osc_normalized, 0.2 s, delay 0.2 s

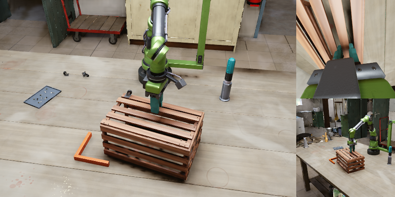R 432 69 166, 0 -1 -100, -98 21 0, 23. Camera 1207 175 805, -78 -14 -61, -17 99 -1

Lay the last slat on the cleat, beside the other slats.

[0.001, -0.001, -0.018, 0.013, 0.016, -0.011, 1.00]
